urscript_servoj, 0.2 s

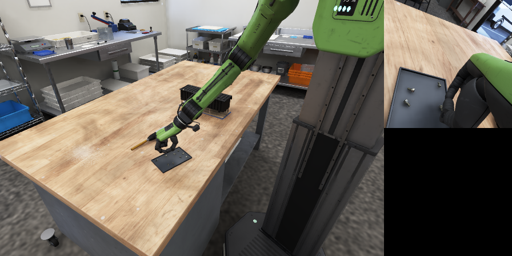R joints -25 36 76 -16 51, 310 -463 25, 9 -5 -99, 90 -42 10, 0, tips 18 38 106, 19 51 108, 7 45 64, -10 42 57. Torso joints 873. Base. Camera 676 159 606, -54 -65 -54, -77 64 0
servoj([-0.4347, 0.6209, 1.3316, -0.2867, 0.8827])
rq_move(255)
set_thumb([0.018, 0.038, 0.106])
set_index([0.019, 0.051, 0.108])
set_middle([0.007, 0.045, 0.064])
set_ring([-0.010, 0.042, 0.057])
set_torso([0.873])
set_base([0.000, 0.000, 0.0000])

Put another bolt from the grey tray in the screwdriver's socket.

servoj([-0.4457, 0.6358, 1.3355, -0.2814, 0.8982])
set_thumb([0.018, 0.042, 0.104])
set_index([0.020, 0.047, 0.106])
set_ring([-0.010, 0.041, 0.058])
set_base([0.000, 0.000, 0.0004])
